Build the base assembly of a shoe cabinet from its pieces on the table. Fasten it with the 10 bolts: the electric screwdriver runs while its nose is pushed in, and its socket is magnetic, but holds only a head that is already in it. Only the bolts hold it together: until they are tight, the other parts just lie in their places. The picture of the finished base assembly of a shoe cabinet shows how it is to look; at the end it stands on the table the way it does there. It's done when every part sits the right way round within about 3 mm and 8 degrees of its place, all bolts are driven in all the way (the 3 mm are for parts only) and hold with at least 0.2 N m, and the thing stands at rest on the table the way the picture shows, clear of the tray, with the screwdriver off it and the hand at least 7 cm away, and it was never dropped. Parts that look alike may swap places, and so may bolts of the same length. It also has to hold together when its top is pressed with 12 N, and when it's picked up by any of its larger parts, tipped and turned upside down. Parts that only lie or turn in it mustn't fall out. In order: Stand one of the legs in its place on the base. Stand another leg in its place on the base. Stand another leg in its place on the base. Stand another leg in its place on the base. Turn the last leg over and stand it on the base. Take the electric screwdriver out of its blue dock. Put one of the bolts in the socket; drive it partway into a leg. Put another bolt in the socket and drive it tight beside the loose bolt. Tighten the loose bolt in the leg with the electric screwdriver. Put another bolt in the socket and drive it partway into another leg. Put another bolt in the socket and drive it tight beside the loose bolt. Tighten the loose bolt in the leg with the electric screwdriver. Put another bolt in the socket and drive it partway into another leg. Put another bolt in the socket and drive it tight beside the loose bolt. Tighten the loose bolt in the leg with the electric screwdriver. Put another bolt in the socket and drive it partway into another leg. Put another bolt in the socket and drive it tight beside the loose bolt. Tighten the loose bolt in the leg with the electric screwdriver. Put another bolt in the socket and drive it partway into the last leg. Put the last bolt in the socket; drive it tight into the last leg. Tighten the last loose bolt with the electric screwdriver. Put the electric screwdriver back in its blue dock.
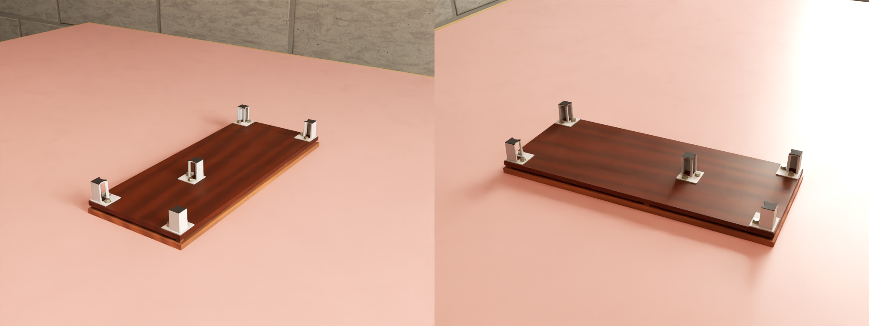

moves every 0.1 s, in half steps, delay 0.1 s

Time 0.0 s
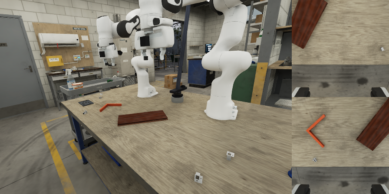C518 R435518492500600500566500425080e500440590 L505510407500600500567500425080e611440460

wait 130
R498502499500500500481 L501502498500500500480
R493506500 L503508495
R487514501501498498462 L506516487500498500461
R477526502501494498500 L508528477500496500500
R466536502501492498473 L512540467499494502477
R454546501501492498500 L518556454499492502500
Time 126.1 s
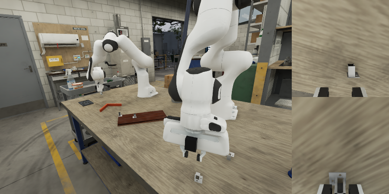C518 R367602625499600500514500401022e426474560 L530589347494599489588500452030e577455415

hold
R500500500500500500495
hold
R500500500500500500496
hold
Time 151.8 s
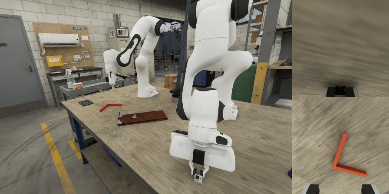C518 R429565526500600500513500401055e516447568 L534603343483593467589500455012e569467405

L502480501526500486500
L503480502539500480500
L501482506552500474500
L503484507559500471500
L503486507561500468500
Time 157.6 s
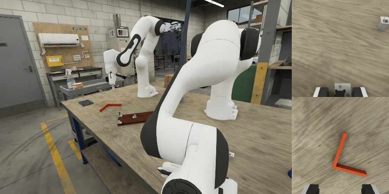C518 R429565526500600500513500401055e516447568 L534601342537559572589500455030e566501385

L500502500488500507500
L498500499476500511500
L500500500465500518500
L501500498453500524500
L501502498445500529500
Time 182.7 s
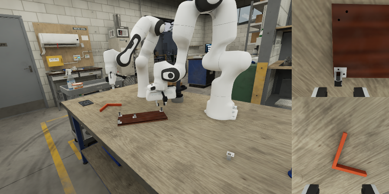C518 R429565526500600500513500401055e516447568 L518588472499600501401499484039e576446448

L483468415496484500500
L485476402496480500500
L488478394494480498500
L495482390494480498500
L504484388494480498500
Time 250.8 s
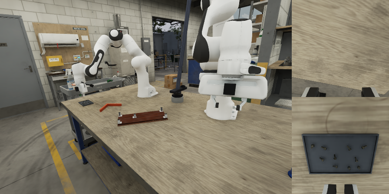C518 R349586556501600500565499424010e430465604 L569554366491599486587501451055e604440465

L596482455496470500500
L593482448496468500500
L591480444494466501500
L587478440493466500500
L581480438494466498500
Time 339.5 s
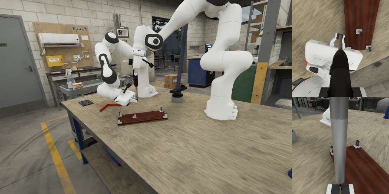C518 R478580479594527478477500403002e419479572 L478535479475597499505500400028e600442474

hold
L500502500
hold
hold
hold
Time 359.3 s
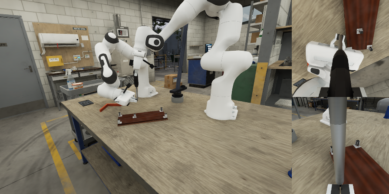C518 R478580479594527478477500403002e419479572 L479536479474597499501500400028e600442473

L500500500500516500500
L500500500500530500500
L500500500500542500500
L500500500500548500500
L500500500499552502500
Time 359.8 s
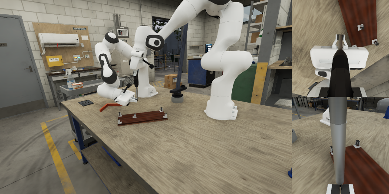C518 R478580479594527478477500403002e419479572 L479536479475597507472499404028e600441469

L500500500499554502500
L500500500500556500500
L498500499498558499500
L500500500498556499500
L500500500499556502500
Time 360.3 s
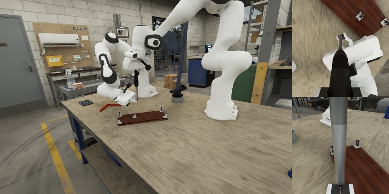C518 R478580479594527478477500403002e419479572 L479536479481597516431498427028e598441465

L500500500499556502500
L500500500497546501500
L498500499500518500500
L498498499500488500500
L498498499500462500500
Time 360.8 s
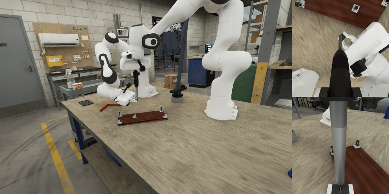C518 R478580479594527478477500403002e419479572 L479536479487597521412498452028e595441461

L499498502499448502500
L500498500501444503500
L500498500501444503500
L500498500502444501500
L498498499502442501500e509502523
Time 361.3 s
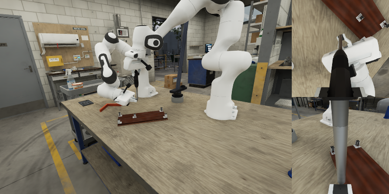C518 R478580479594527478477500403000e419479572 L479536479478597512447498415028e598441465

R500500500 L500498500500508500500
hold
hold
hold
hold
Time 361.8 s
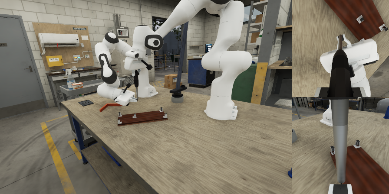C518 R478580479594527478477500403000e419479572 L479536479478597512444498417028e598441466

hold
hold
hold
hold
hold
hold
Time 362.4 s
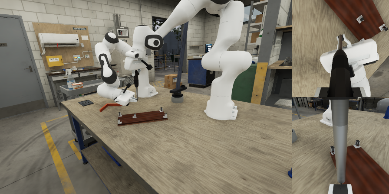C518 R478580479594527478477500403000e419479572 L479536479478597513444498417028e598441466

hold
hold
hold
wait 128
R500500500500500500514 L500498500502500501500
hold
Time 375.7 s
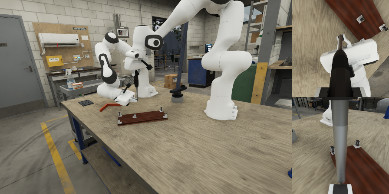C518 R478580479594527478477500403000e419479572 L479536479478597513444498417028e598441465

hold
hold
hold
R497500501 L500494500
R492502502 L500484500
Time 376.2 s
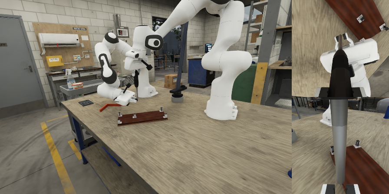C518 R478580479594527478477500403014e419479572 L479536479478597513444499417028e598441466

R492506502501506506500 L500470500
R501508498503512509500 L499456497501504498500
R507506497503510509500 L498450492501512498500
R504504498501506506500 L494448484500524500500
L491458477498536499500
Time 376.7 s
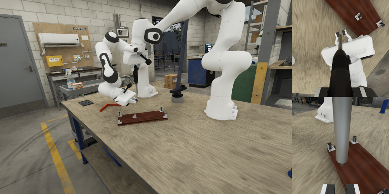C518 R477581479590532472470500404014e420477573 L479525477480597515437499423028e602441467

R500500500 L485472469499548497500
L482486462501558498500
L481496459501564498500
R513504494503508507500 L481498459500566500500
R536512485507524519500 L483498460500566500500
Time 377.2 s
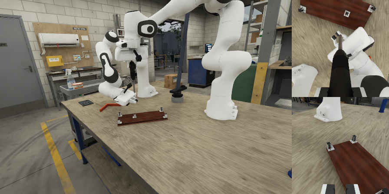C518 R477581479590533471469500405014e420477573 L475521469490597522408500460028e597440461

R555516481511532526500 L485498461500558500500
R561518480513536528500e502510468 L486500467500548500500
R562516478514536526500 L488502471500542500500
R560518481515532524500 L489508476500538500500
R554524487517526521500e442672460 L493520478500530500500
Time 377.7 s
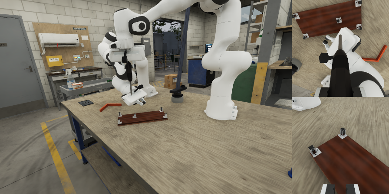C518 R492586473567556451441500419014e416487565 L471522460502597524401499511028e586442452

R550528489517522518500e462676452 L495528482500526500500
R544528488515522517500e497608438 L495532485500522500500
R535524487510520514500e523522431 L497542491500516500500
R528524490507516512500e540458431 L497552493500510500500
R522524495505512508500e547438438 L498560496500506500500
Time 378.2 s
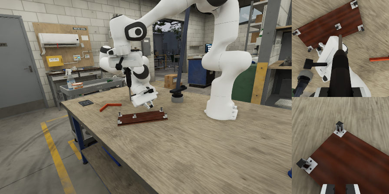C518 R502593470550570449428501431014e417505550 L470533456506597523404499529028e580444448

R516524498502508504500e538458453 L498572499500504500500
R506524499e522484474 L500576500
R502518501 L500566500
R499512502499500502500 L502546501
R499508502 L501528503
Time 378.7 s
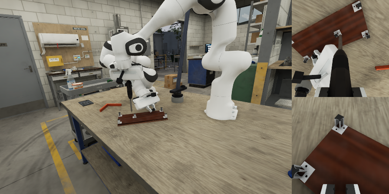C518 R504598470546572448425500434014e422500543 L470550456507597523405500531028e573447443

R500506500e503500495 L501516503
R502506501 L500506500
R500506500
hold
R500506500e502500497
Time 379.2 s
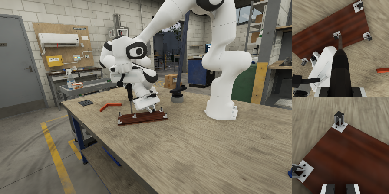C518 R504599470546572448425500434014e422501543 L470552456507597523405499531028e572448443

R499508502
hold
hold
hold
hold
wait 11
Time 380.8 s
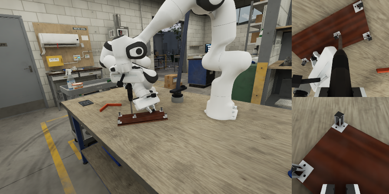C518 R504599470546571448425500434014e423500543 L470552456507597523405499531028e572448443

hold
hold
hold
hold
hold
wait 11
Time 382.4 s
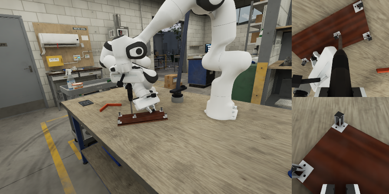C518 R504599470546571448425500434014e423500543 L470552456507597523405499531028e572448443

hold
hold
hold
hold
hold
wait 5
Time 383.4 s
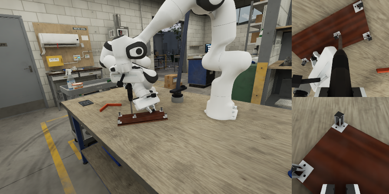C518 R504599470546571448425500434014e423500543 L470552456507597523405499531028e572448443

hold
hold
hold
hold
hold
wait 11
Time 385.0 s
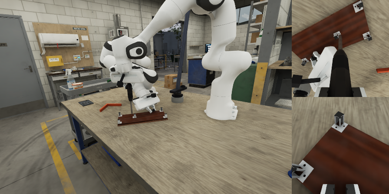C518 R504599470546571448425500434014e423500543 L470552456507597523405499531028e572448443

hold
hold
hold
hold
hold
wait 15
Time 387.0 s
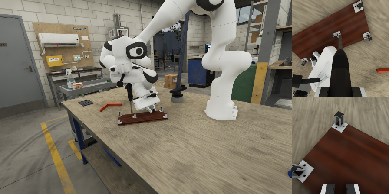C518 R504599470546571448425500434014e423500543 L470552456507597523405499531028e572448443

hold
hold
hold
hold
hold
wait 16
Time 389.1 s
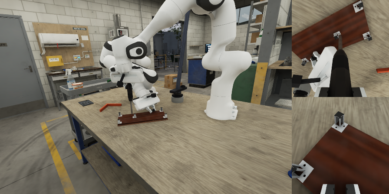C518 R504599470546571448425500434014e423500543 L470552456507597523405499531028e572448443

hold
hold
hold
hold
hold
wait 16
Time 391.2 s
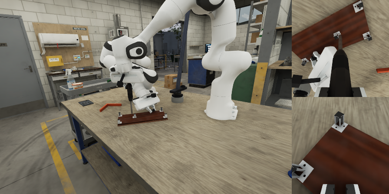C518 R504599470546571448425500434014e423500543 L470552456507597523405499531028e572448443

hold
hold
hold
hold
hold
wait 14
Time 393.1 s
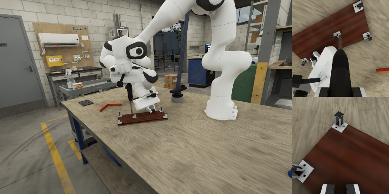C518 R504599470546571448425500434014e423500543 L470552456507597523405499531028e572448443

hold
hold
hold
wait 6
L502508504
L506524506
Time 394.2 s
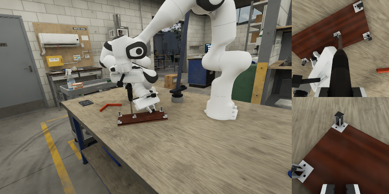C518 R504599470546571448425500434014e423500543 L470552456507597523405499531028e572448443

L509534508499500497500
L506522506
hold
hold
hold
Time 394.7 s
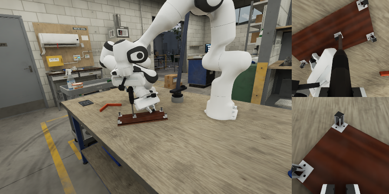C518 R504599470546571448425500434014e423500543 L471557458508597522405501531028e571449442

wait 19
L501500498502500501500
hold
L504502498502498501500
L503504499
L500506500
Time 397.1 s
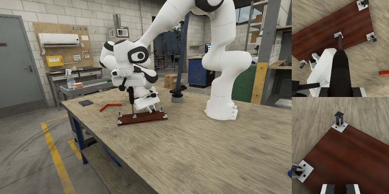C518 R504599470546571448425500434014e423500543 L471557457507597524405499530028e571448442

hold
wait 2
L502502501
hold
L500502500
L500502500
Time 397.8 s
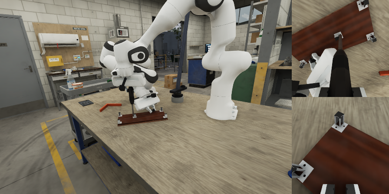C518 R504599470546571448425500434014e423500543 L471557457507597523405499530028e571448442

hold
hold
hold
hold
L500500500
hold
L500502500
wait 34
L500498500
L500494500
L500490500
L500488500
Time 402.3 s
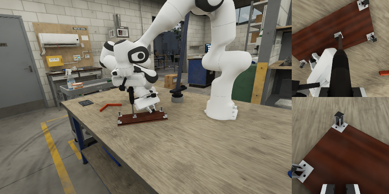C518 R504599470546571448425500434014e423500543 L471557457507597524405500530028e571448442

hold
L500496500
hold
hold
hold
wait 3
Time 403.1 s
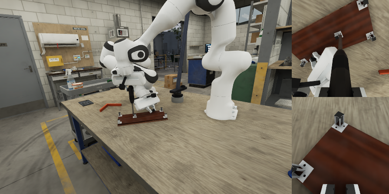C518 R504599470546571448425500434014e423500543 L471556457507597523405500530028e572448443

hold
hold
hold
hold
hold
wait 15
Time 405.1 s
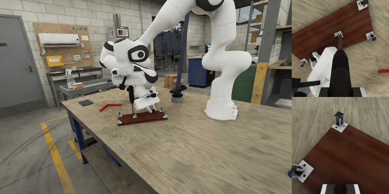C518 R504599470546571448425500434014e423500543 L471556457507597523405500530028e572448443

hold
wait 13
L497504501499500497500
L494508501500500496500
L494508501
hold
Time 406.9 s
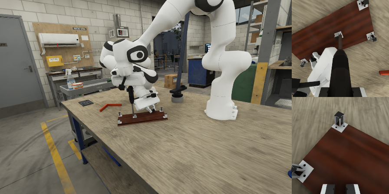C518 R504599470546571448425500434014e423500543 L471557457509597523405501530028e570449442

hold
hold
hold
hold
hold
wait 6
